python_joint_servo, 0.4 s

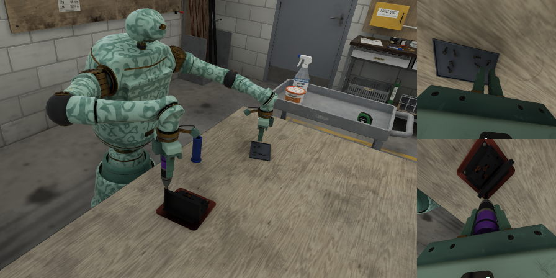R joints 120 58 -101 101 135 -111 16, 521 -323 180, 0 -1 -100, 88 -48 0, 35. L joints 78 44 -64 81 109 -116 92, 589 308 43, 0 0 -100, -37 93 0, 10. Torso joints 217. Base. Camera 1030 -970 784, -43 75 -50, 84 53 9
right.servo_j([2.090, 1.018, -1.767, 1.763, 2.348, -1.941, 0.287])
right.gripper.move(0.035)
left.servo_j([1.361, 0.761, -1.113, 1.409, 1.907, -2.020, 1.609])
left.gripper.move(0.010)
torso.move(0.217)
base.move(0.000, 0.000, 0.000)

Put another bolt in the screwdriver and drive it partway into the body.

right.servo_j([2.077, 1.022, -1.765, 1.767, 2.333, -1.927, 0.282])
right.gripper.move(0.025)
left.servo_j([1.361, 0.760, -1.113, 1.407, 1.907, -2.020, 1.608])
